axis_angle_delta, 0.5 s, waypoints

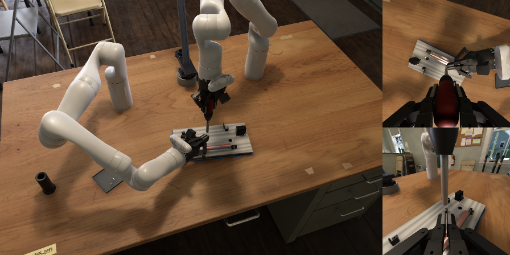R 433 -71 93, -48 84 -27, 87 50 0, 2. L 419 -51 265, 2 1 -100, 26 -97 0, 32. Camera 1155 -357 1109, -60 20 -77, 31 95 0

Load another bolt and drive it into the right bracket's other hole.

right position: 0.0 0.0 0.0; gripper: 0.0
left position: 0.4 0.1 -1.0; rotation: -0.73 -0.65 0.19 0.1; gripper: 0.0
